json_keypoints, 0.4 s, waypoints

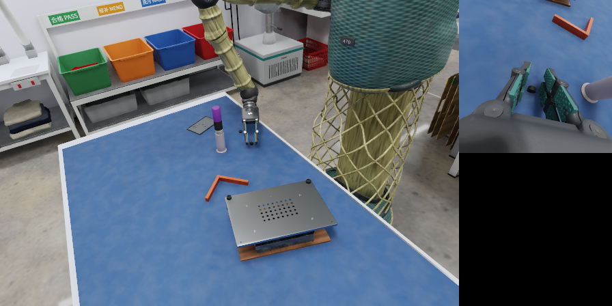R 514 -208 35, 47 60 -65, 79 -62 0, 28. Base. Camera 1188 669 831, -42 -67 -61, -80 59 -9
{"arm": {"points": [457.5, -280.0, 112.5, 495.1, -193.4, 34.8, 532.7, -222.7, 34.9]}, "base": [0.0, 0.0, 0.000]}

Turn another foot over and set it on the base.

{"arm": {"points": [492.1, -235.1, 140.8, 500.8, -182.1, 30.4, 541.6, -213.9, 30.5]}}
